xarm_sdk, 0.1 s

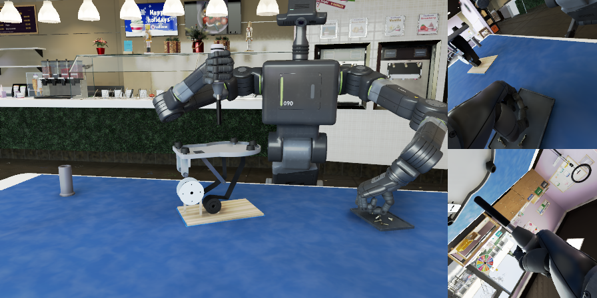R 577 -264 394, 87 -50 -6, 49 87 -11, 0, tips 36 65 102, 20 35 72, 5 34 72, -9 30 68, -21 28 67. L 496 196 2, -13 5 -99, 31 95 0, 0, tips 18 -38 105, 20 -51 108, 7 -44 68, -10 -41 61, -22 -40 55. Base. Camera 1491 -44 381, -97 -17 -20, -18 98 -1
right.set_servo_cartesian([576.9, -264.0, 394.3, -119.1, 82.8, -148.6])
right.set_gripper_position(0)
right.move_thumb(35.7, 64.7, 102.2)
right.move_index(19.8, 35.5, 71.9)
right.move_middle(5.4, 33.9, 71.5)
right.move_ring(-8.7, 29.5, 68.3)
right.move_little(-20.9, 28.3, 66.9)
left.set_servo_cartesian([495.6, 196.0, 2.5, 179.8, -7.8, 161.7])
left.set_gripper_position(0)
left.move_thumb(17.7, -38.1, 105.5)
left.move_index(19.5, -51.5, 107.7)
left.move_middle(6.6, -43.6, 68.2)
left.move_ring(-9.9, -41.0, 60.7)
left.move_little(-21.7, -39.7, 55.0)
base.move(0.0, 0.0, 0.0)

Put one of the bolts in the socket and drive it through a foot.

right.set_servo_cartesian([576.3, -264.0, 395.0, -121.3, 82.7, -150.8])
right.move_thumb(33.1, 74.2, 95.9)
right.move_index(20.9, 44.5, 52.9)
right.move_middle(4.6, 42.0, 54.6)
right.move_ring(-10.0, 41.6, 47.3)
right.move_little(-22.6, 39.8, 44.2)
left.set_servo_cartesian([496.0, 195.5, 11.0, 179.8, -7.7, 161.7])
left.move_thumb(18.3, -42.2, 103.9)
left.move_index(20.5, -46.5, 104.7)
left.move_middle(6.5, -43.6, 67.7)
left.move_ring(-9.9, -41.1, 60.9)
left.move_little(-21.4, -39.6, 55.2)
